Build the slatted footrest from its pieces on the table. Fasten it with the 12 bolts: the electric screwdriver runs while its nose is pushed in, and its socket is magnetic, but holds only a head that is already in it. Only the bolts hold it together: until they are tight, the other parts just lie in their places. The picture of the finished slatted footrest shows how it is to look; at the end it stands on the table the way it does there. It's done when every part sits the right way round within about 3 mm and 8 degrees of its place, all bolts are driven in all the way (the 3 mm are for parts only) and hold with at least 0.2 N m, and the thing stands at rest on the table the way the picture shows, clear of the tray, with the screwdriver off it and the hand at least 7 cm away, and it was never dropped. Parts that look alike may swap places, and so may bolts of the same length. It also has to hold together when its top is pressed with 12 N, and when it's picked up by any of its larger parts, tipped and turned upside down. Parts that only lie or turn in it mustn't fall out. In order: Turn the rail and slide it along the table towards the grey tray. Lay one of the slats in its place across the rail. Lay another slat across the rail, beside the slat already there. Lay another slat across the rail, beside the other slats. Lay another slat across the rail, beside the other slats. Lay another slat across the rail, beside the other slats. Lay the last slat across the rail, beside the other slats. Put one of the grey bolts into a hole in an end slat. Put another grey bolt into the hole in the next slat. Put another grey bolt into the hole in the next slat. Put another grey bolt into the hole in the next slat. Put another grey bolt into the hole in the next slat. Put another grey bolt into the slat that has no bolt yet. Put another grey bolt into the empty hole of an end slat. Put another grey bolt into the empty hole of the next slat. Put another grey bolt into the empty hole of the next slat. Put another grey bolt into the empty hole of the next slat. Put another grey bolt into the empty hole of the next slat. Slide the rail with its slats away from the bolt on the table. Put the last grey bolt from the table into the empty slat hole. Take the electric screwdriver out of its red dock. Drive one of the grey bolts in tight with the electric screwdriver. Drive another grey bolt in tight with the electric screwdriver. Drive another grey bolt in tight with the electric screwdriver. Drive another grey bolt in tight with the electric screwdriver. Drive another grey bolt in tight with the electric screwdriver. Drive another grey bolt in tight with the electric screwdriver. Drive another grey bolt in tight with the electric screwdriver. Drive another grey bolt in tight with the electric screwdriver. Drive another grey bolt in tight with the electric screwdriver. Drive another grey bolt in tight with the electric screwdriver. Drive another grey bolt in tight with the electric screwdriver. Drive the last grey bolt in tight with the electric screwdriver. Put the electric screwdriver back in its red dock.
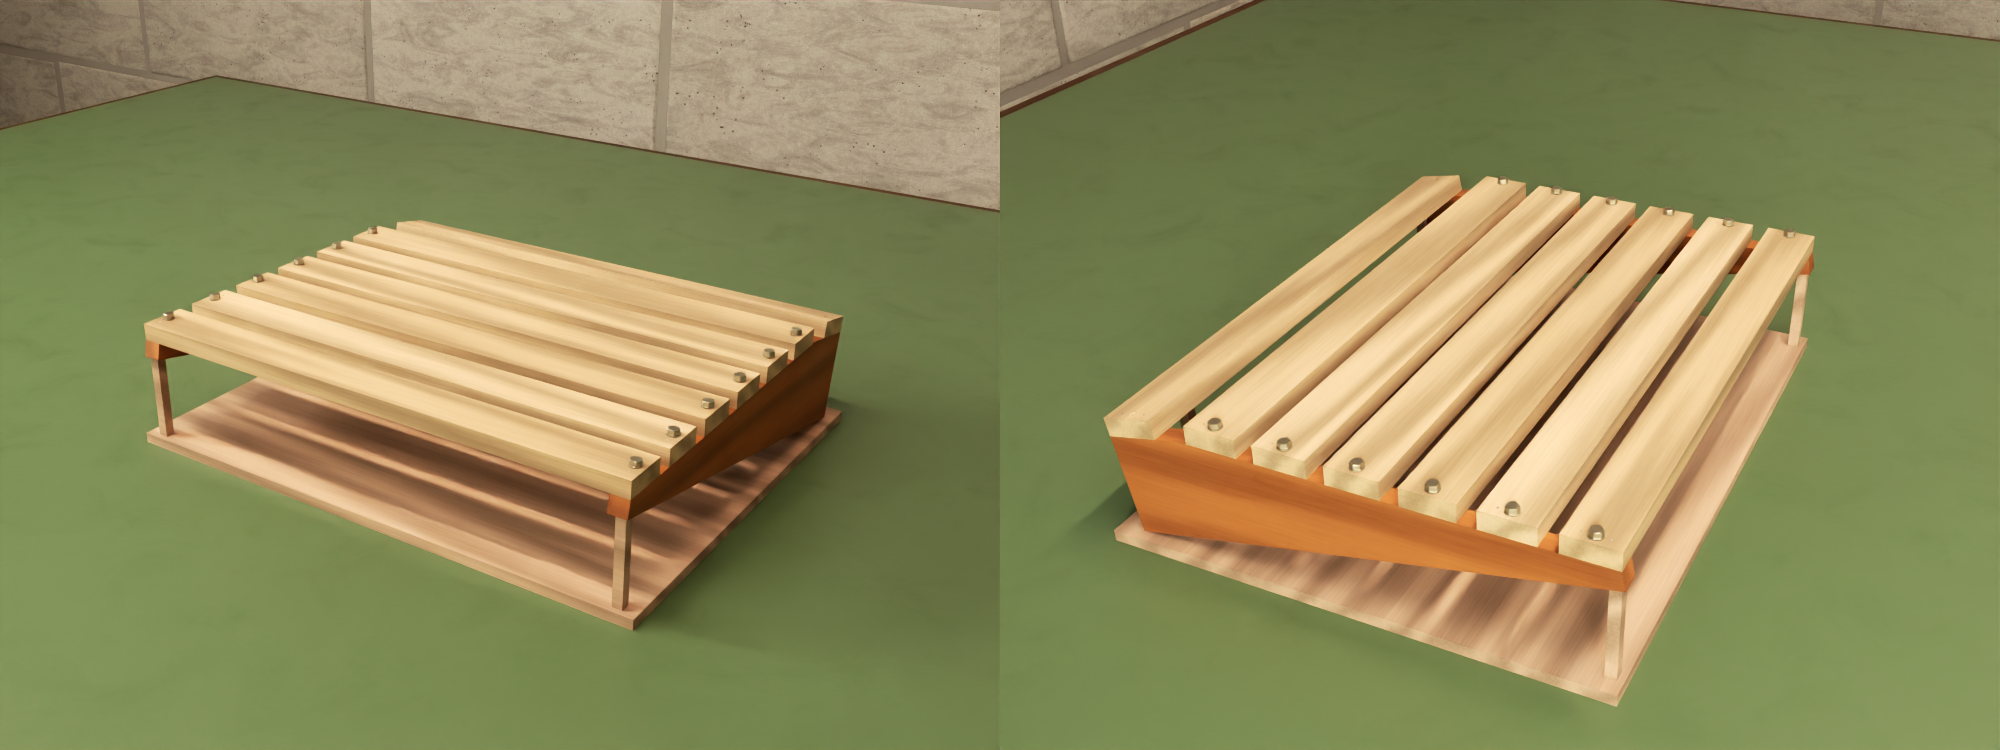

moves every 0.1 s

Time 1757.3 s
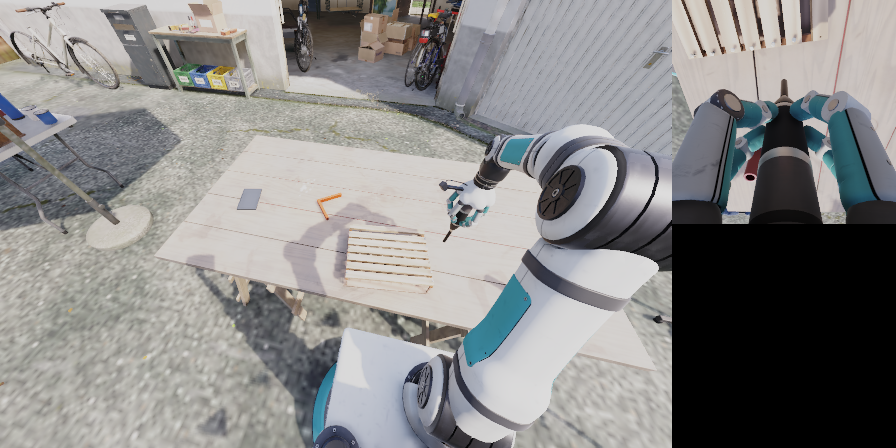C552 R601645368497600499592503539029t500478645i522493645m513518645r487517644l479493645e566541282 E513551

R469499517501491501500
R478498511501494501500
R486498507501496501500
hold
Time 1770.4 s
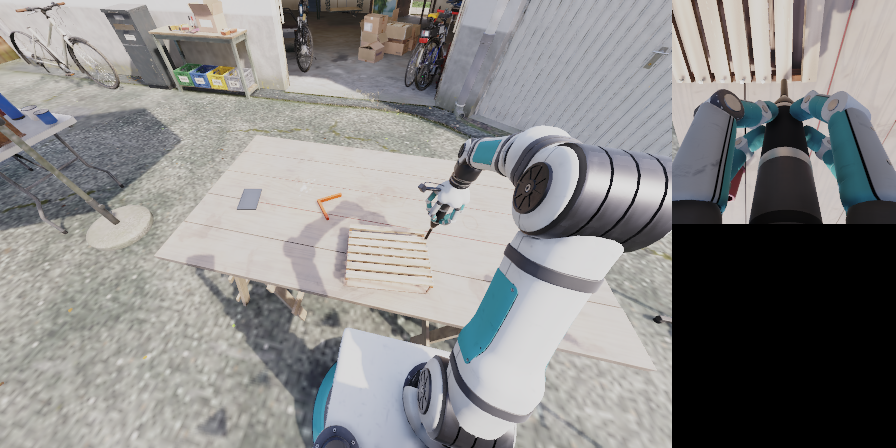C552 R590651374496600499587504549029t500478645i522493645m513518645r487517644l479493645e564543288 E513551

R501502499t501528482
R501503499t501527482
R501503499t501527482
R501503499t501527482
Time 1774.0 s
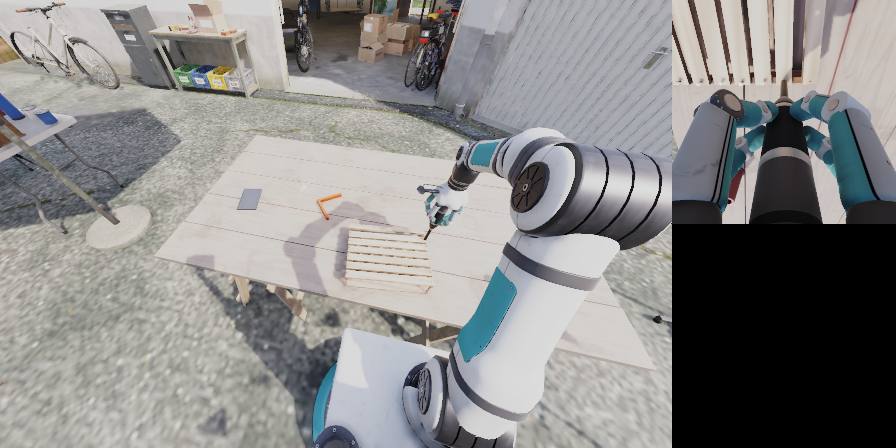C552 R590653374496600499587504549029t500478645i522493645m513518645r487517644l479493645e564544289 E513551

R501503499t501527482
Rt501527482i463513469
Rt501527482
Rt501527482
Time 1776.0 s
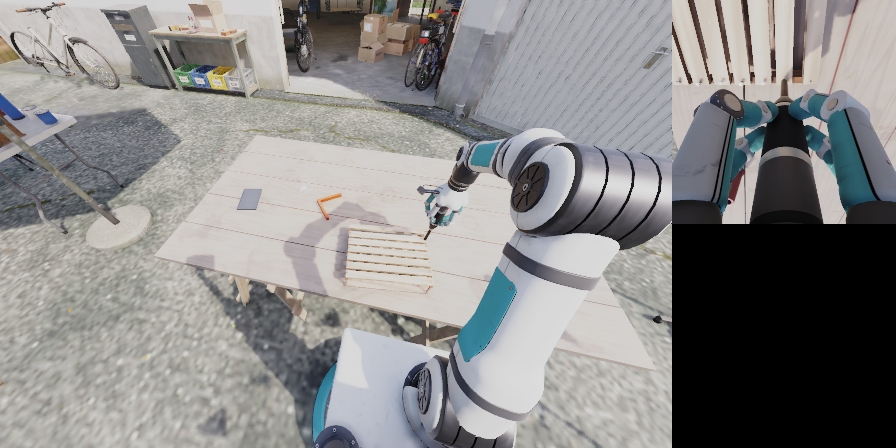C552 R590653374496600499587504549029t500478645i522491645m514518645r489518644l480494645e564544289 E513551

Rt501527482l535507473
R501498499t501527482i464518469
R501494499t501527482r522470471
R501495499t501527482
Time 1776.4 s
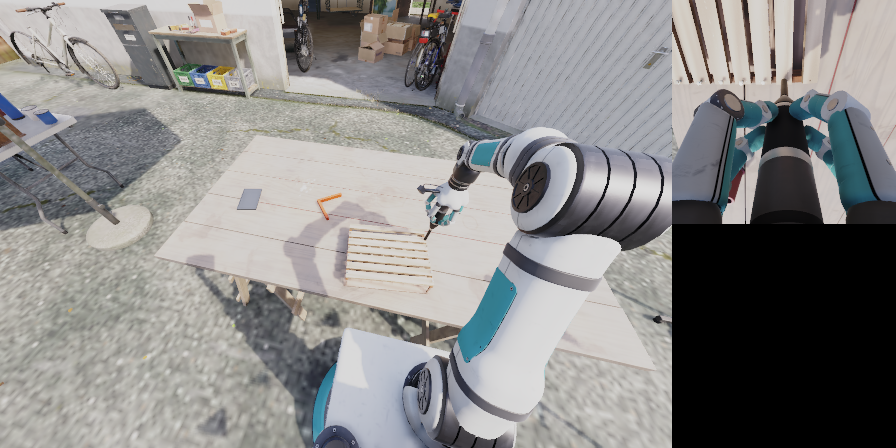C552 R590652374496600499587504549029t500478645i522492645m513519645r488518644l480494645e564543288 E513551

R501496499500500500500t501527482r522470471
R500495503497500499500t501527482
R499495505496500498500t501527482
R496496499501500496500t501527482l535509473
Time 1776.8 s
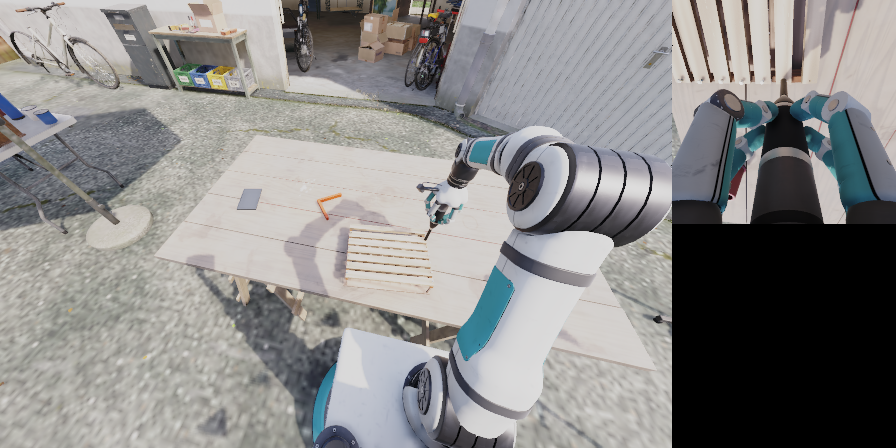C552 R590652375496600496587505549029t500478645i522493645m513519645r487517644l480493645e564545290 E513551

R496496491506500496500t501527482m475468466l535510473
R503495489507500502500t501527482i463515469
R510496494504500507500t501527482
R509498503498500506500t501527482
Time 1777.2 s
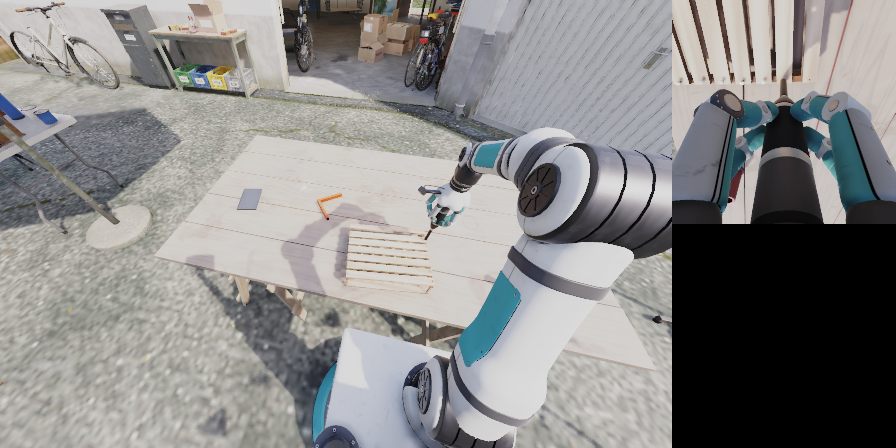C551 R591651373495600503587503549029t500478645i522493645m513519645r486517644l480493645e564542285 E513551

R502498508494500502500t501527482
R497498504496500498500t501527482r524471470l534511473
R496497497501500497500t501527482
R497496492t501527482
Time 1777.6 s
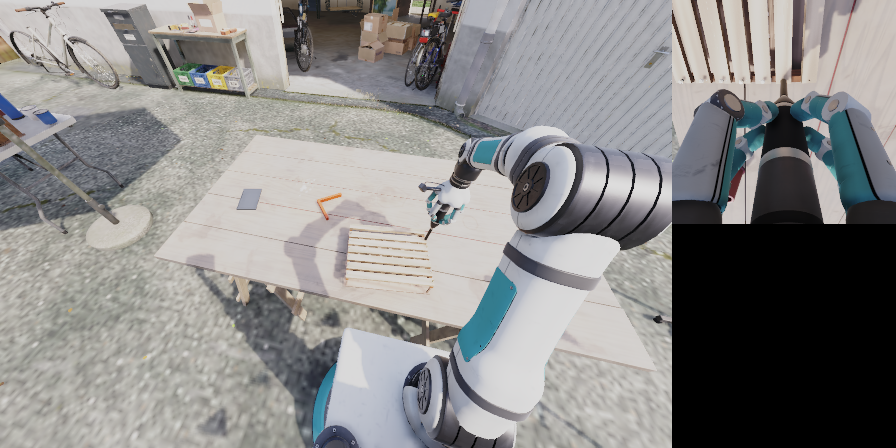C552 R590651374495600499587505549029t500478645i522493645m513519645r486517644l480493645e564543287 E513551

R500497491t501527482
R501498491t501527482
R500498490t501527482
Rt501527482
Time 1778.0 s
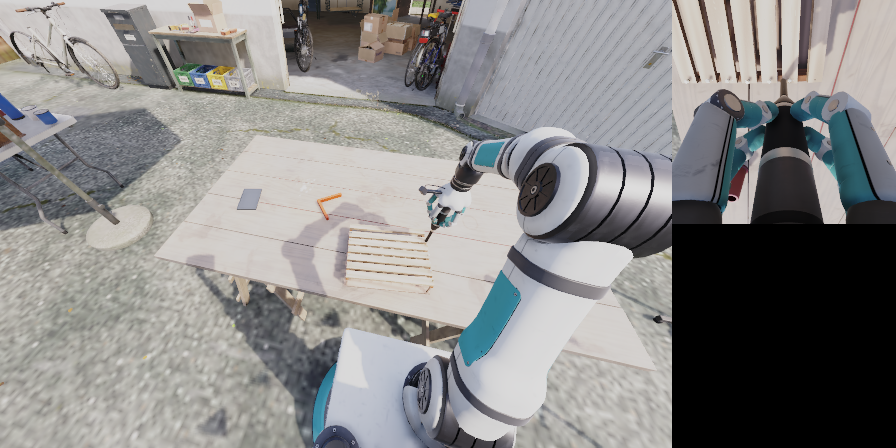C552 R590651371496600500587504549029t500478645i522493645m513519645r486517644l480493645e563541285 E513551

R500498497t501527482r525471470
Rt501527482l534511473
Rt501527482m476467465
Rt501527482
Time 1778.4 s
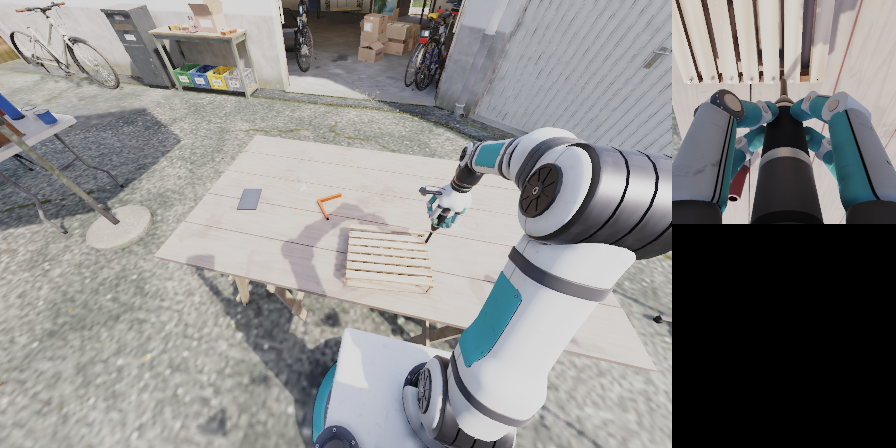C552 R590651370496600500587504549029t500478645i522493645m513519645r487517644l480493645e563541284 E513551

Rt501527482i463514468
Rt501527482
Rt501527482
Rt501527482
Rt501527482l534512473
Rt501527482
Rt501527482
Rt501527482
Rt501527482
Rt501527482
Rt501527482
Rt501527482
Rt501527482
R500496498t501527482
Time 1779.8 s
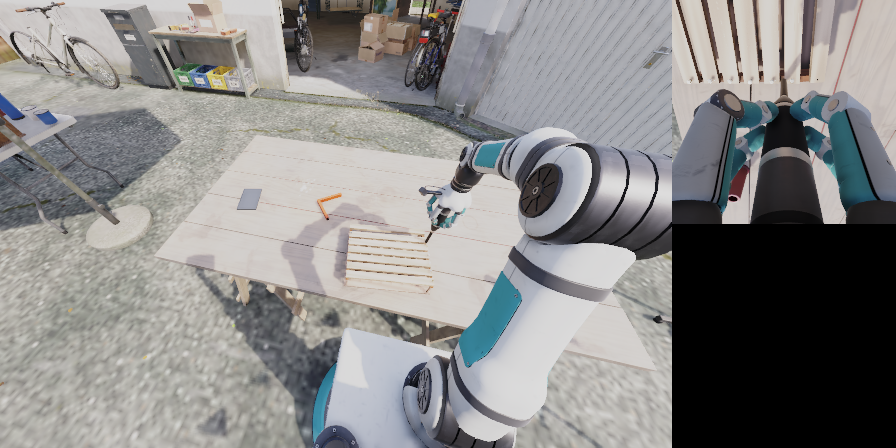C552 R590651370496600500587504549029t500478645i522493645m513518645r487517644l480493645e563541284 E513551

R500494496t501527482
R499493492t501527482
R499494489501500499500t501527482
R499495488t501527482
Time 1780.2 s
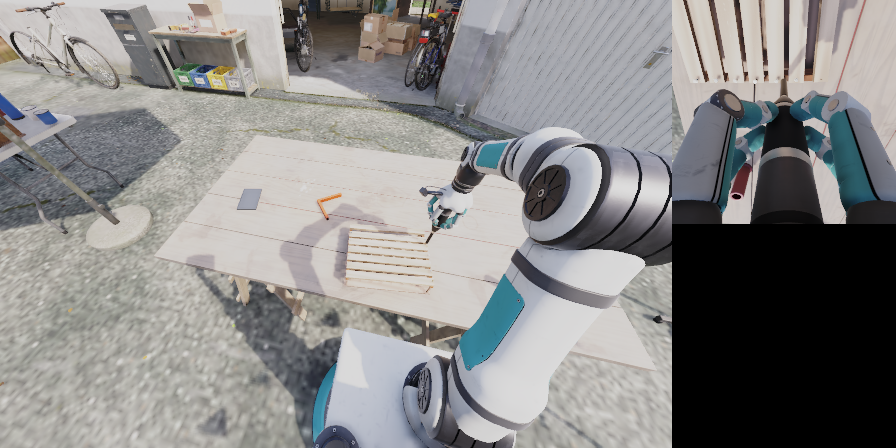C552 R589649368496600500587503549029t500478645i522493645m513518645r487517644l480493645e563540282 E513551

R499497489501500499500t501527482
R499499492t501527482
R499500495t501527482
Rt501527482
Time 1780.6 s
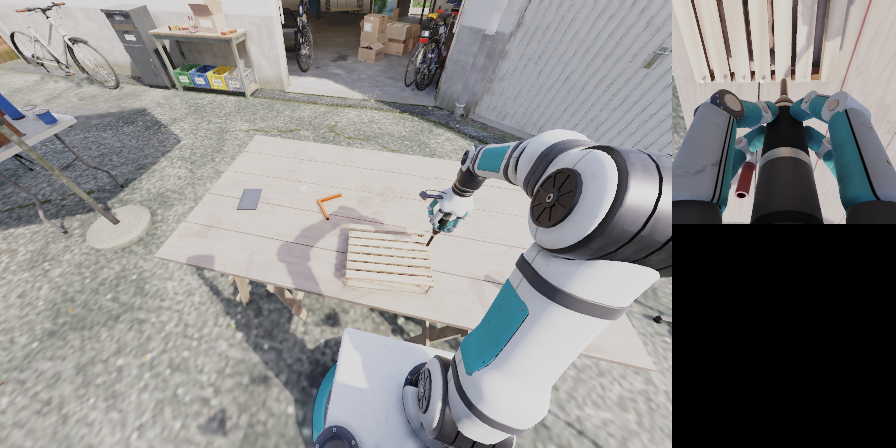C552 R589649365497600501587502549029t500478645i522493645m513518645r487517644l480493645e562538279 E513551

Rt501527483r525471470l534512474
Rt501527483
Rt501527483
Rt501527482
Rt501527482
Rt501527482
Rt501527482
Rt501526482
Rt501526482
Rt501526483
Rt501526483
Rt501526483
Rt501526483
Rt501526483
Rt501526483
Rt501526483
Rt501526483
R501499499t501526483i462514468
R502500499t501526483
Rt501526483
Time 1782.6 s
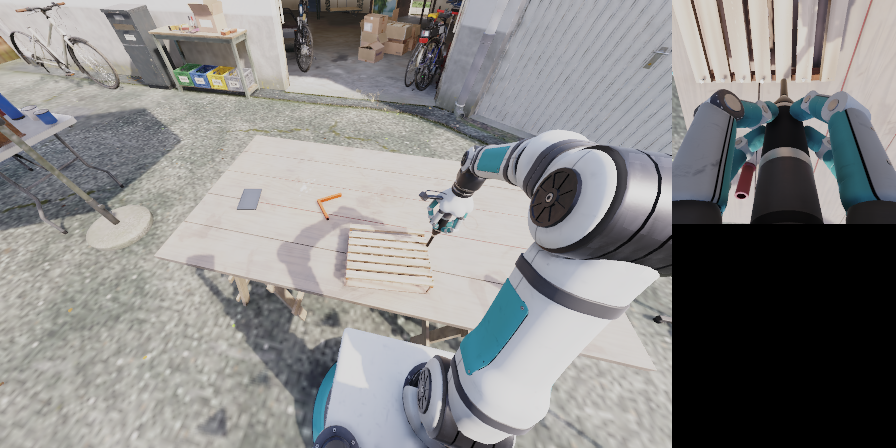C552 R589650365497600501587502549029t500478645i522493645m513518645r487517644l479493645e562539279 E513551

R501499501t501526483
Rt501526483
R499498499t501526483
R498498497t501526483
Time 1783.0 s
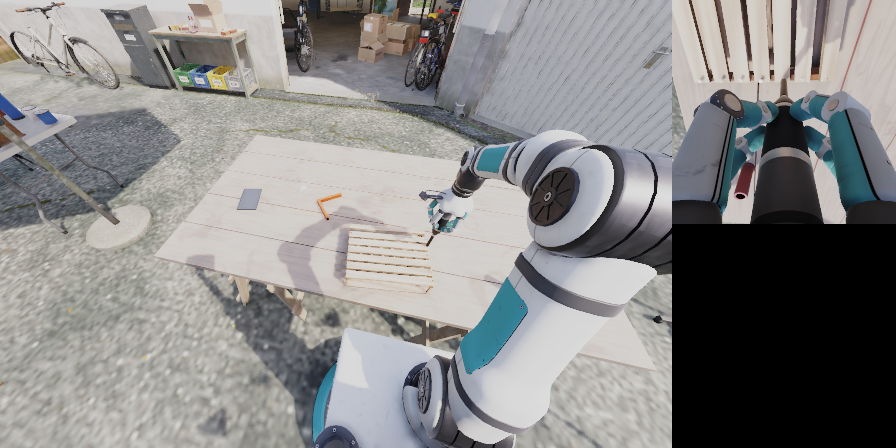C552 R589650365497600501587502549029t500478645i522493645m513518645r487518644l479493645e562539280 E513551

R498498497t501526483
R500498497t501526483
R502499497t501526483
R503499497t501526483
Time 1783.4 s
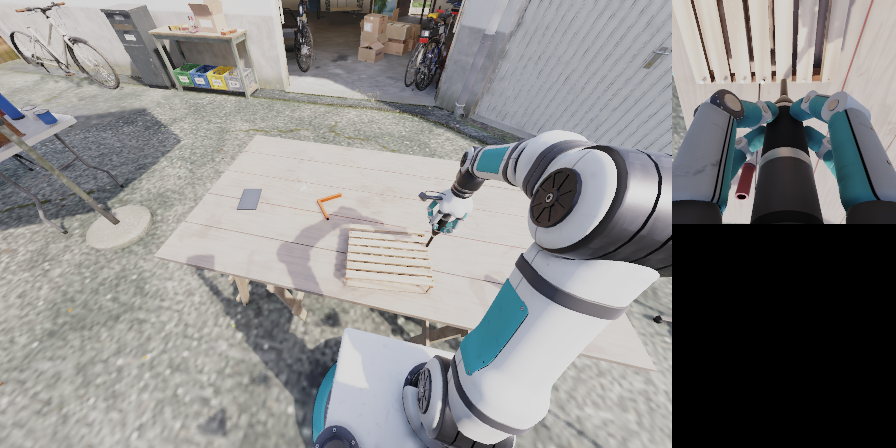C552 R589650365497600501587502549029t500478645i522493645m513518645r487518644l479493645e562538279 E513551

R504499498t501526483
R503498500t501526483
R502498501t501526483i462515468
R501499502t501526483
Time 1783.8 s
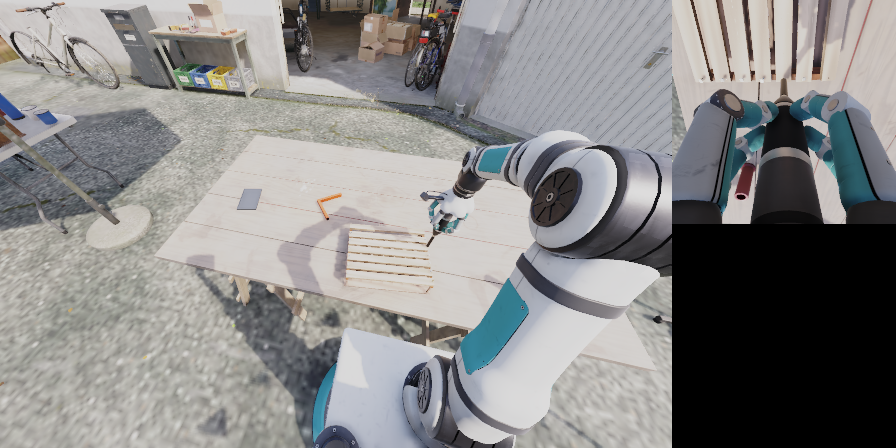C552 R589650365497600501587502549029t500478645i522492645m514518645r487517644l479493645e562539279 E513551

R499499502t501526483
R498498501t501526483
R497498500t501526483
R497498498t501526483m475467464
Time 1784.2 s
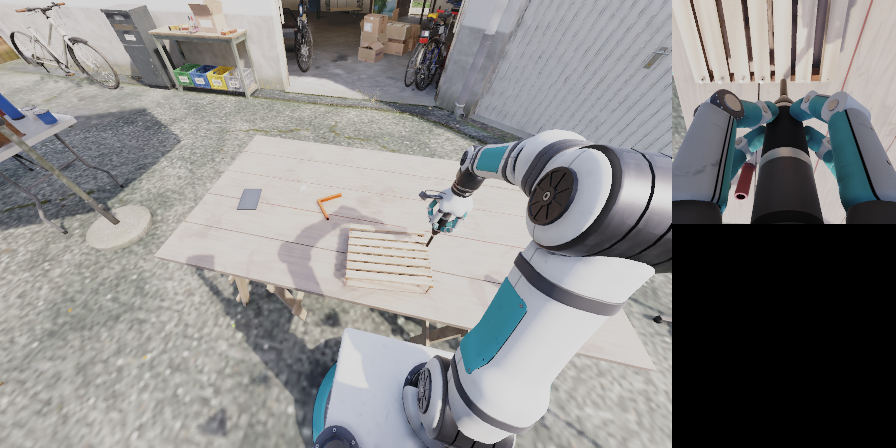C552 R588650365497600500587503549029t500478645i522493645m513518645r487518644l479493645e562539280 E513551

R498498496t501526483
R500499495t501526483m475467465
R502499495t501526484m475468466
R504499496t501526484l534511474
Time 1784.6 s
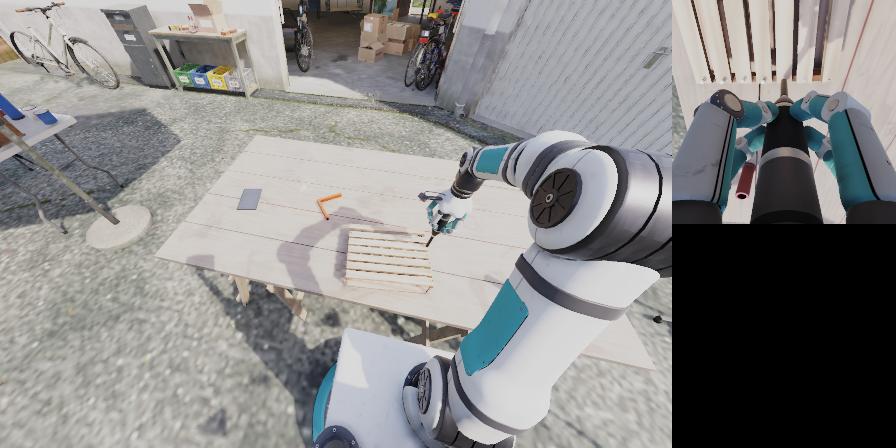C552 R588650364498600501587502549029t500478645i522493645m514519645r487518644l480494645e561538279 E513551

R504499497t501526483
R502499499t501526483
R500499501t501526483
R499499501t501526483m475467465
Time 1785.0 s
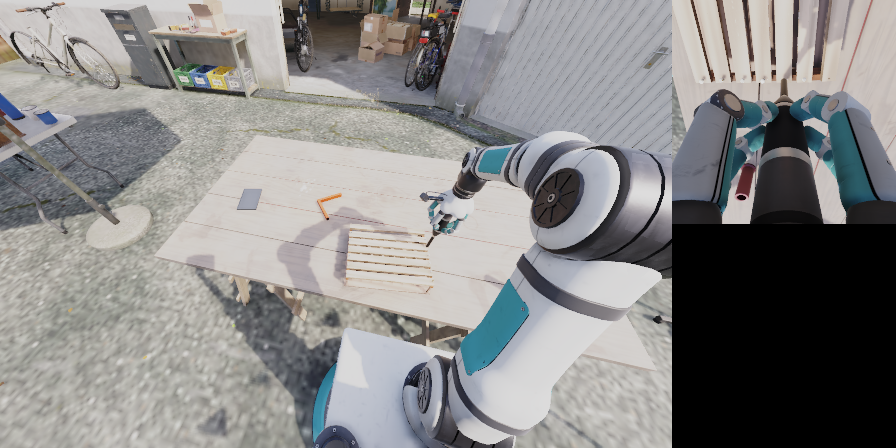C552 R589650364497600502587502549029t500478645i522493645m513519645r487518644l480493645e562538279 E513551

R500499500t501526483m475467464
R500498499t501526484
R500498499t501526483m475467465
Rt501526483
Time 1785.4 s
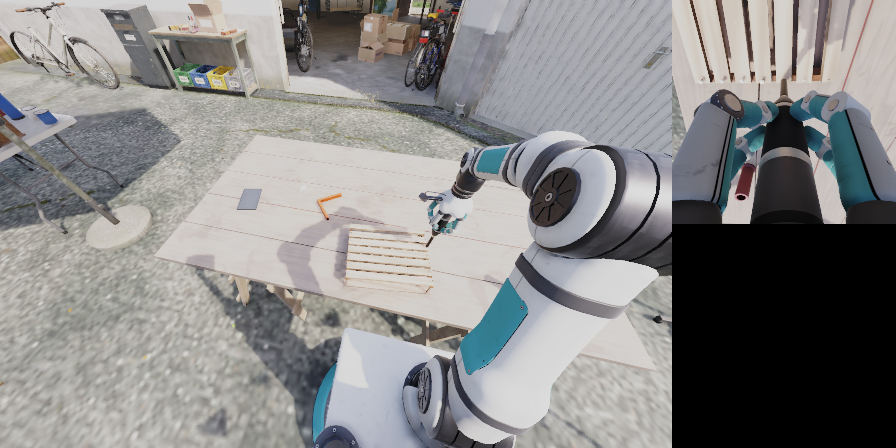C552 R589651365497600501587502549029t500478645i522493645m513518645r487518644l479493645e562539279 E513551

Rt501526483
Rt501526483
Rt501526483
R501499499t501526484
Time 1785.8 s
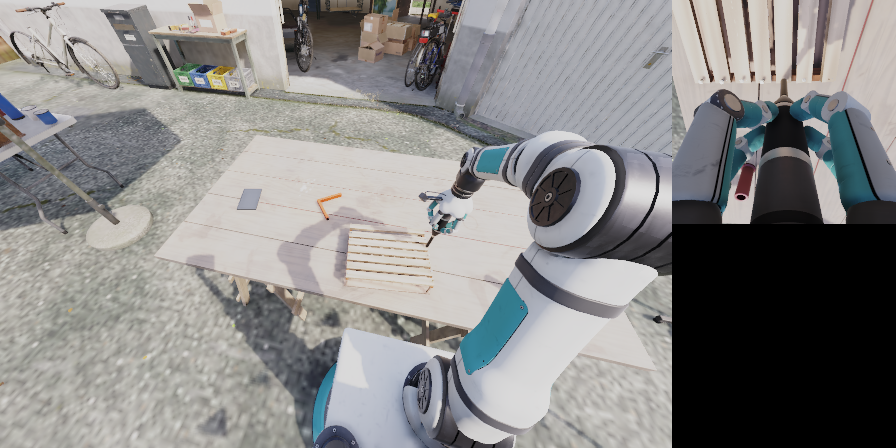C552 R589651365497600501587502549029t500478645i522493645m513518645r487518644l479493645e562539279 E513551

R501500498t501526484
R501501498t501526483
R500502499t501526483
R500503499t501526483
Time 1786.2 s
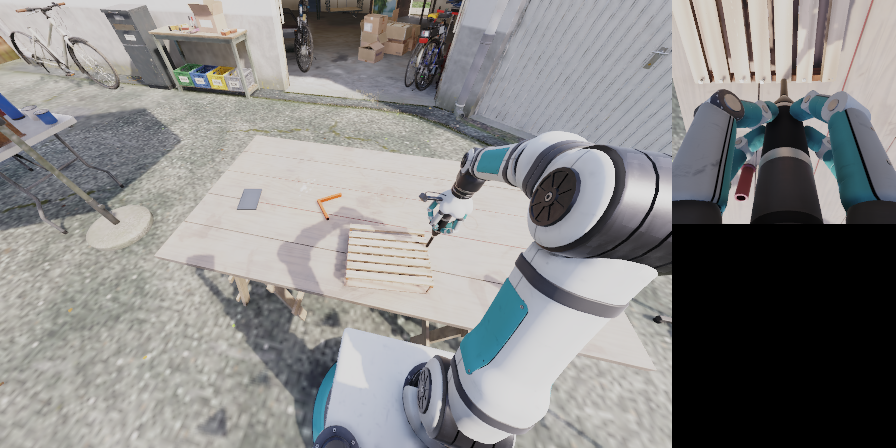C552 R589651365497600501587502549029t500478645i522493645m513518645r487517644l479493645e562539280 E513551

R500503499t501526484
R500503499t501526484
Rt501526483
Rt501526484
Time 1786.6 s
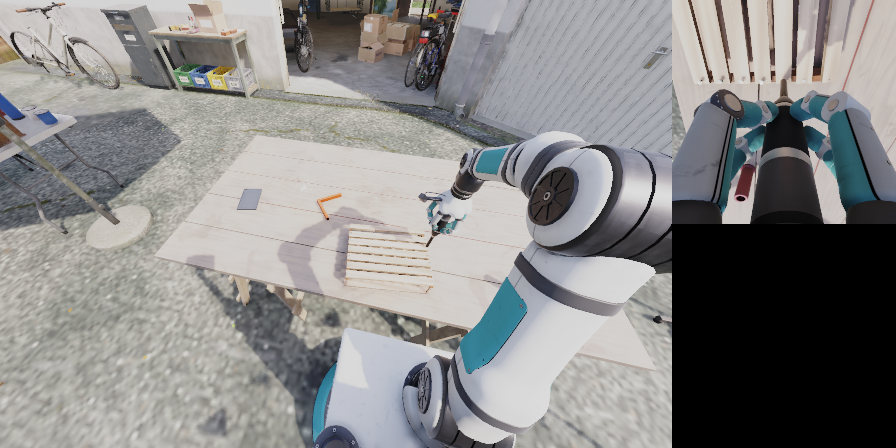C551 R589652365497600501587502549029t500478645i522493645m513518645r487517644l479493645e562539280 E513551

Rt501526484
R501502499t501526484
Rt501526484
R501503499t501526483m475467464
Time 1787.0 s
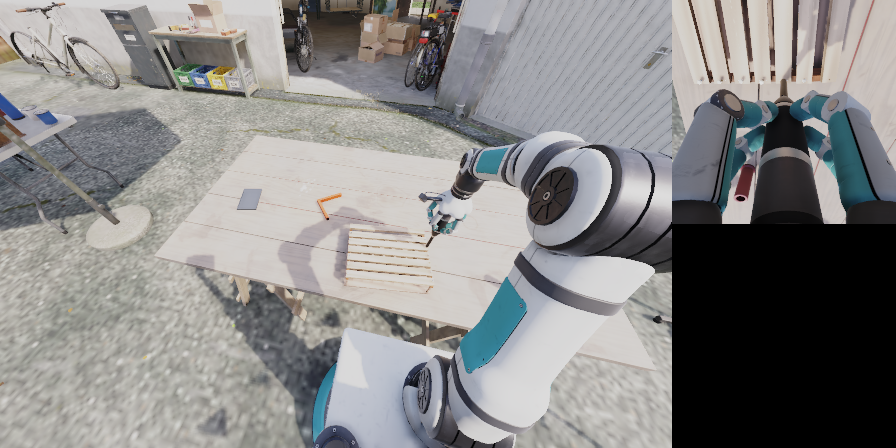C551 R589652365497600501587502549029t500478645i522493645m513518645r487517644l479493645e562539280 E513551

Rt501526483l533512474
Rt501526483
Rt501526484
Rt501526484m475467465
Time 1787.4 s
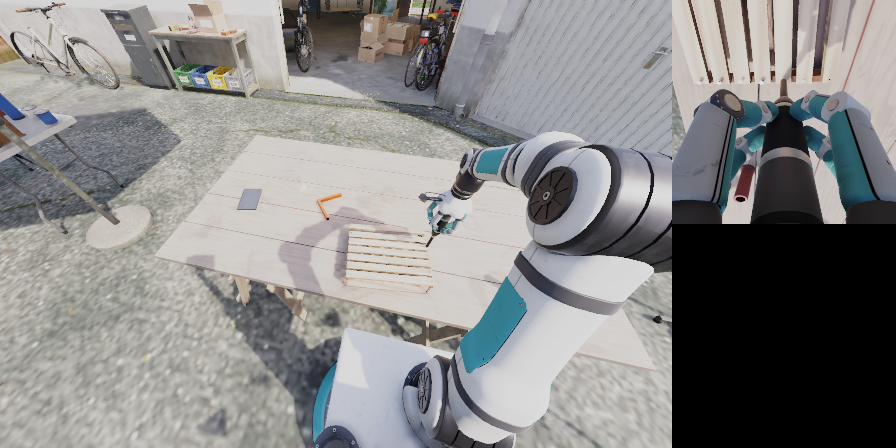C551 R589652365497600501587502549029t500478645i522493645m513518645r487517644l479493645e562539281 E513551

R500503498t501526484
Rt501526483
Rt501526483
Rt501526484
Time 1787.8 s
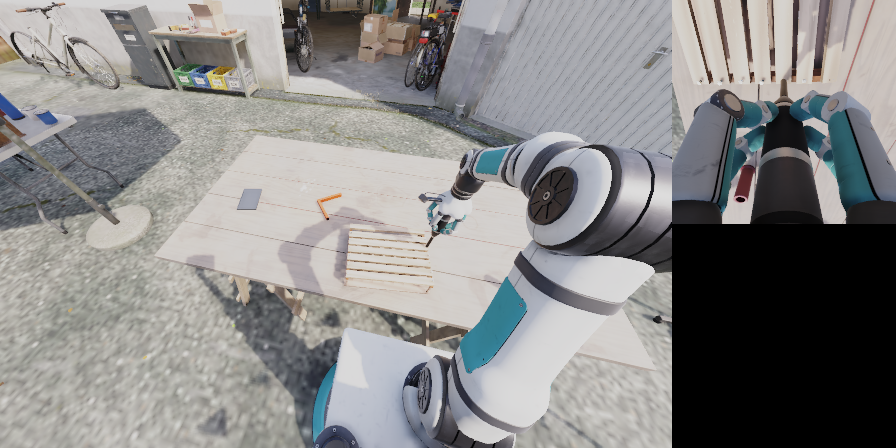C551 R589652365497600501587502549029t500478645i522493645m514518645r487517644l479493645e562539280 E513551

Rt501526484
Rt501526484
Rt501526484
R501503498t501526484
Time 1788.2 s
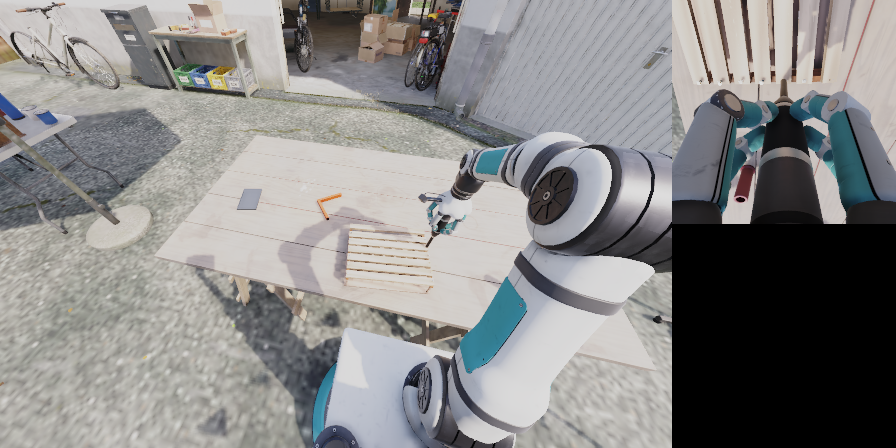C552 R589652365497600501587502549029t500478645i522493645m514518645r487517644l479493645e562539280 E513551

Rt501526484
R500503499t501526484
R500503499t501526483
Rt501526484
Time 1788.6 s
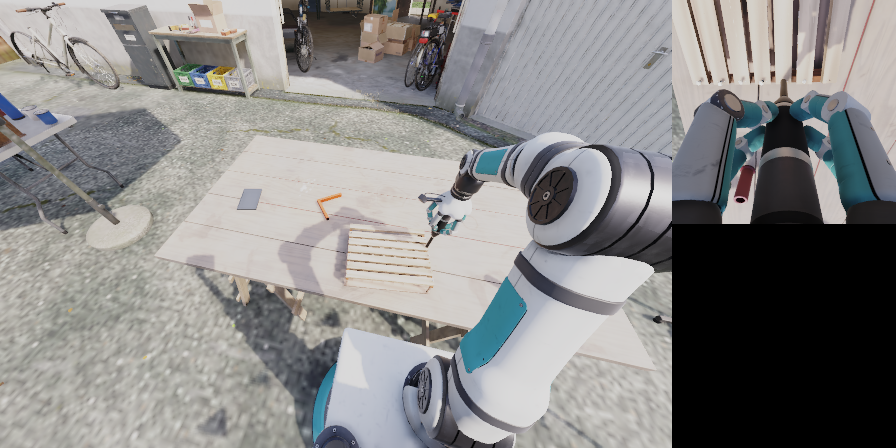C551 R589652365497600501587502549029t500478645i522493645m514518645r487517644l479493645e562539281 E513551

Rt501526484
Rt501526484
R501503498t501526484
Rt501526484
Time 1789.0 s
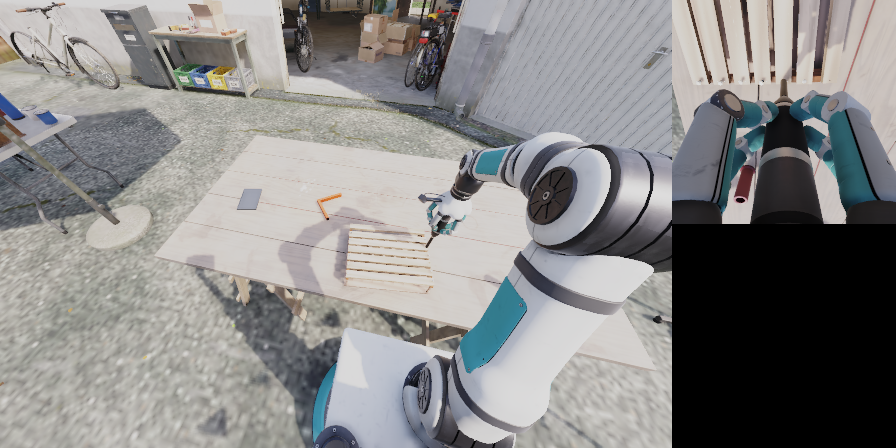C551 R589653365497600501587502549029t500478645i522493645m514518645r487517644l479493645e562539281 E513551

R500503499t501526484m475468465
R500503499t501526484
Rt501526484l534511474
Rt501526484
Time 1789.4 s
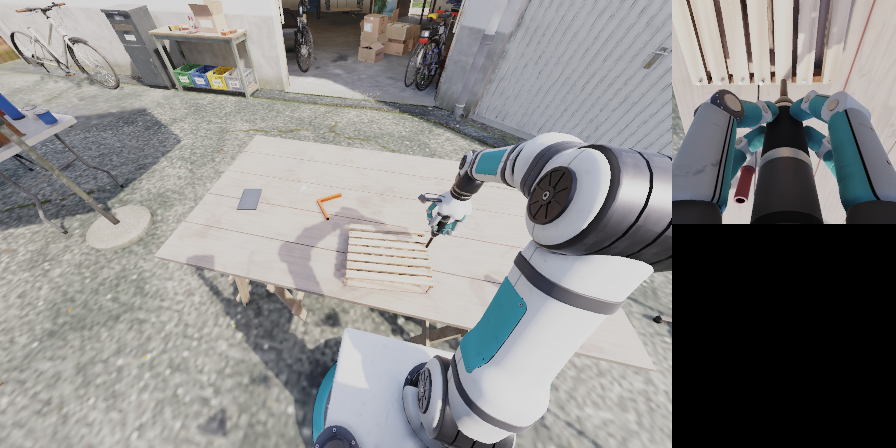C551 R589653365497600501587502549029t500478645i522493645m514518645r487517644l479493645e562539281 E513551

Rt501526484i463516468
Rt501526484
R500503499t501526484
Rt501526484
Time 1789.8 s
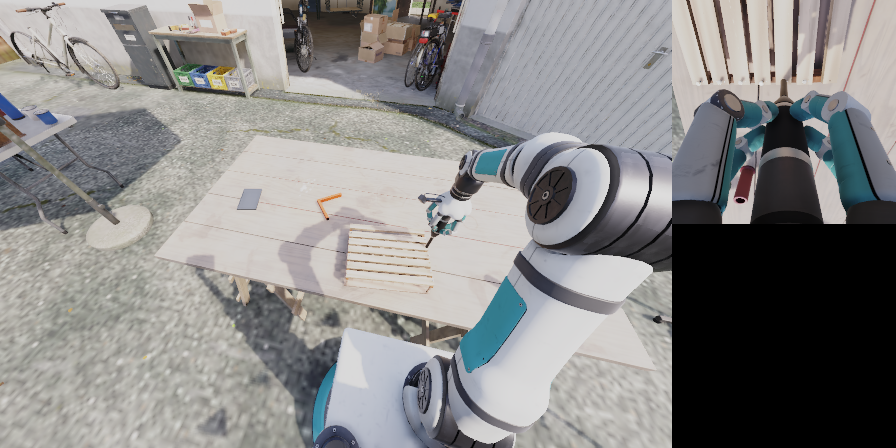C551 R589653365497600501587502549029t500478645i522493645m514518645r487517644l479493645e562539281 E513551

Rt501526484
R501503499t501526484
Rt501526484
R501503498t501526484
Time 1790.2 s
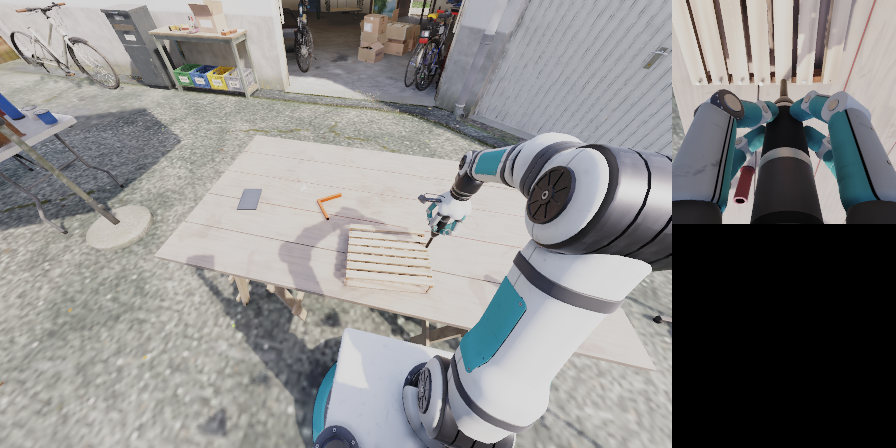C551 R589653365497600501587502549029t500478645i522493645m513518645r487517644l480493645e562539281 E513551

Rt501526484l533512474
Rt501526484
Rt501526484
Rt501526484
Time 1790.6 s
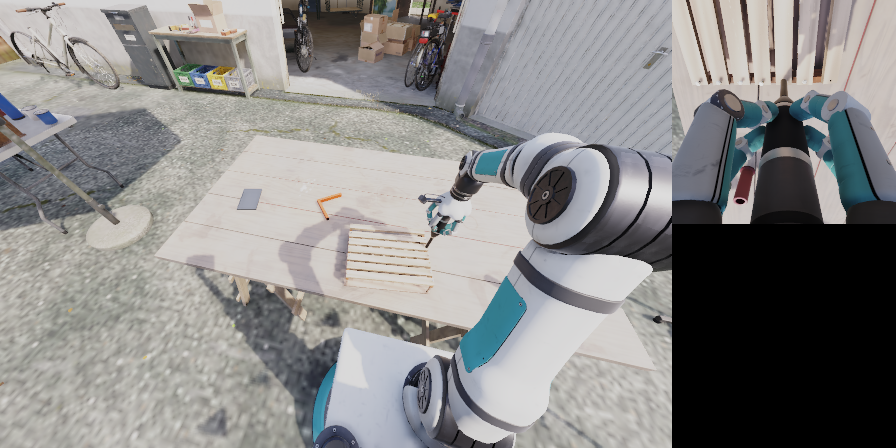C551 R589653365497600501587502549029t500478645i522491645m515518645r489519644l479495645e562539281 E513551

Rt501526483i464518469m474469466r522470470l534508474
Rt501526484i464519469m472470466l534506475
Rt502526484
Rt502526484m473468465
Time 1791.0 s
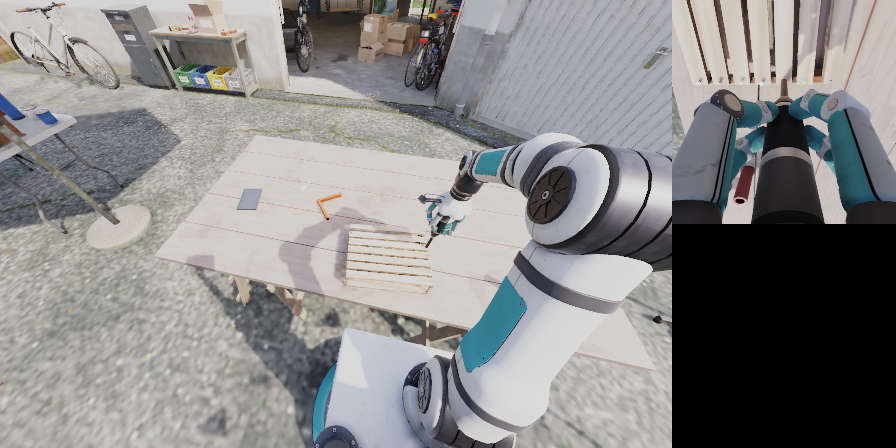C551 R589653365497600501587502549029t500478645i522491645m514518645r489518644l480494645e562539281 E513551

Rt502526483m473468464r522470470
Rt502526483i463519468
Rt502526484m473468465
Rt502526484
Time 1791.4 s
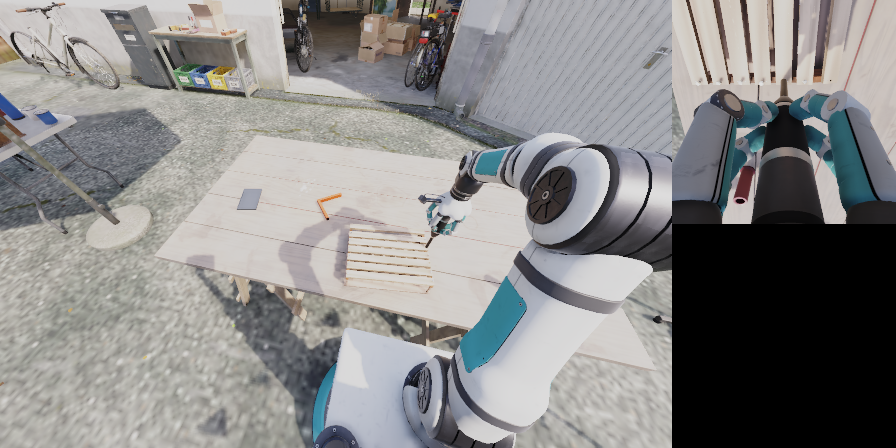C551 R589653365497600501587502549029t500478645i522492645m514518645r488518644l480494645e562539281 E513551

Rt502526484i464519469r522469471
R500501499t502526483i464519468m473468464
R500497499t502526483r522469470
R500494499t502526484i463519468
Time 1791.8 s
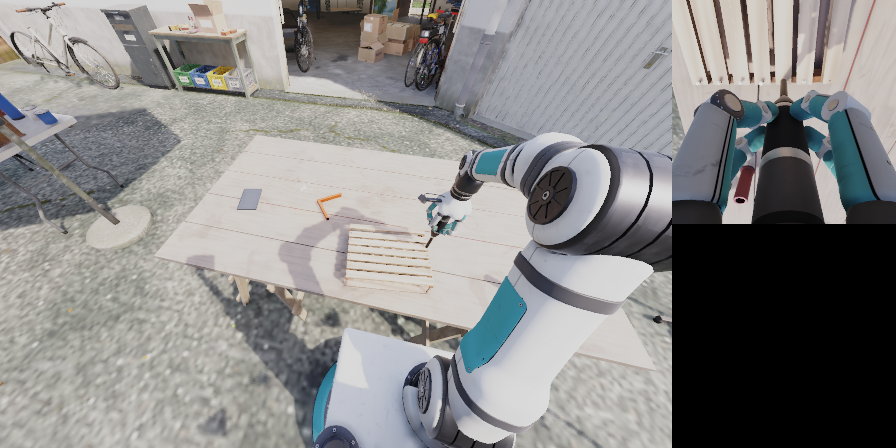C552 R589652365497600501587502549029t500478645i522492645m513519645r488518644l480494645e562539280 E513551

R500495499t502526483i463518467
R500495500499500499500t502526483
R500495504496500499500t502526484m475466463l534510474
R499496503497500498500t502526484
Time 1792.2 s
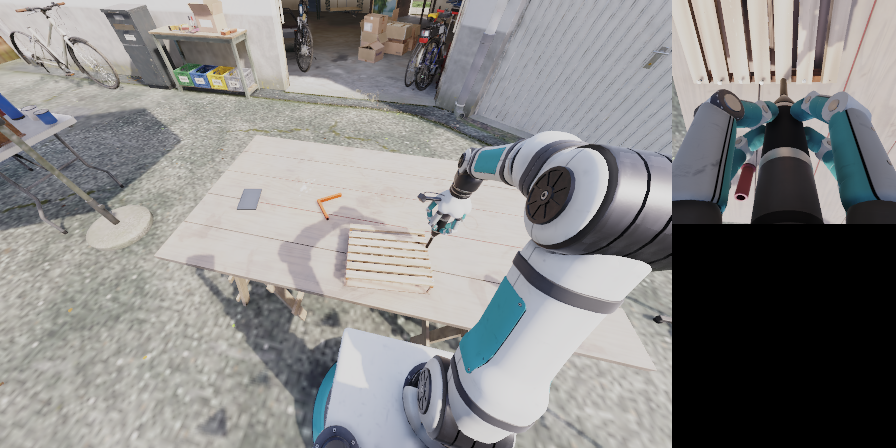C552 R589652366498600498587503549029t500478645i522493645m513519645r487517644l480493645e562540282 E513551

R496496496502500496500t502526484
R498495490507500498500t502526483
R505494490507500504500t502526483r524471470
R510496496503500507500t502526483l533511474
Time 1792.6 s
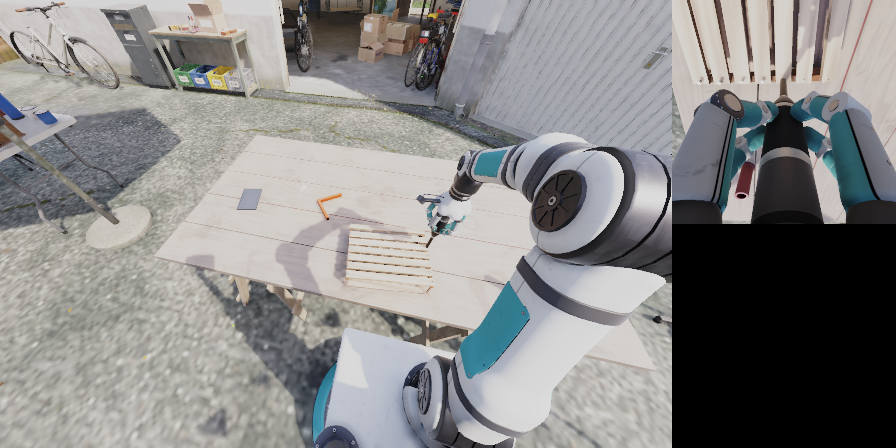C551 R588651364498600504587499549029t500478645i522493645m513519645r486517644l480493645e561538277 E513551

R507498505496500504500t502526483i463516467
R501498507494500500500t502526483
R497498502498500498500t502526484
R497497496501500498500t502526484
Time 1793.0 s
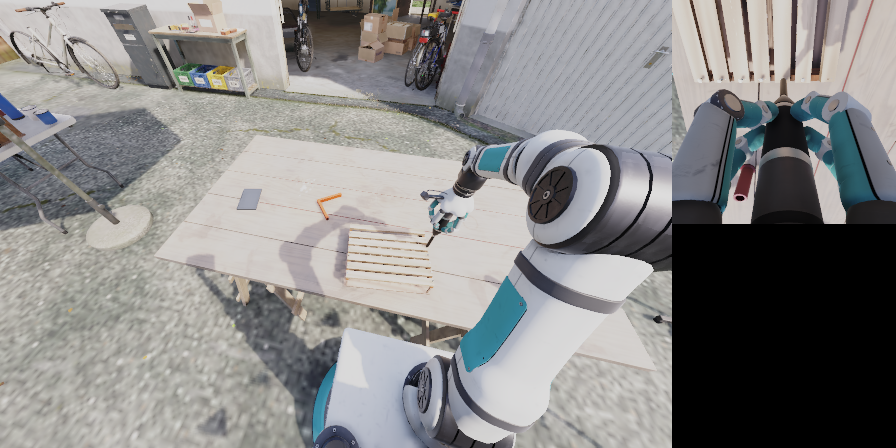C552 R589651365496600500587504549029t500478645i522493645m513519645r486517644l480493645e562539280 E513551

R498497492t502526484
R499498492501500499500t502526484
R499499490t502526484l533512474
R499499491t502526484
